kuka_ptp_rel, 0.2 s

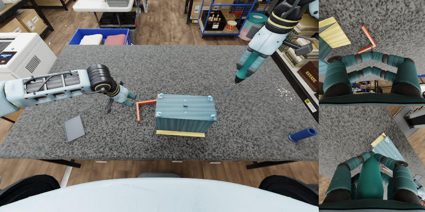R joints 96 63 -77 104 -82 107 88, 454 -289 1160, 1 1 -100, -70 71 0, 6, tips 22 -10 128, 19 12 129, -19 5 127, -19 -8 128. L joints 78 55 -94 119 -117 69 139, 464 160 958, 29 -10 -95, 34 94 0, 0, tips 19 6 109, 19 -6 109, -19 -6 109, -19 6 109. Torso joints 773. Base. Head 0 58. Camera 123 -1 1459, 53 0 -85, 0 -100 0

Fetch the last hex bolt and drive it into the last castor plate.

R: GRIP(0.0)
L: PTP_REL {A1 -0.16, A2 -5.36, A3 0.08, A4 -1.04, A5 -0.10, A6 -2.04, A7 -5.79}
